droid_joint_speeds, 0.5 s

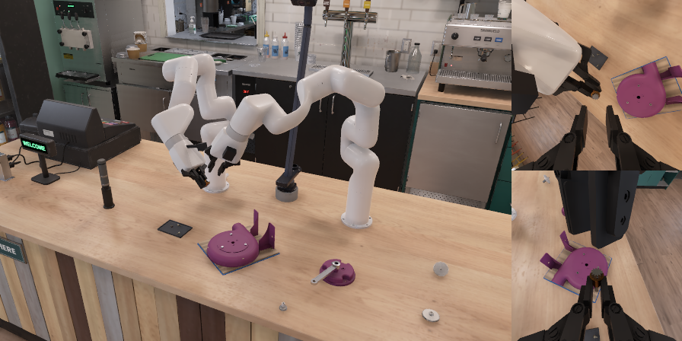R joints 49 -26 -37 144 45 40 -101, 458 -146 265, 20 73 -66, 98 -18 10, 11. L joints 46 3 -8 104 29 57 -125, 461 -80 334, 0 -50 -86, -50 75 -44, 26. Camera 1584 590 962, -81 -38 -44, -43 90 0

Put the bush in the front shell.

[0.01, -0.01, 0.01, 0.01, 0.02, -0.01, 0.00, 1.00, 0.00, 0.01, 0.00, 0.01, 0.00, -0.02, 0.00, 0.71]
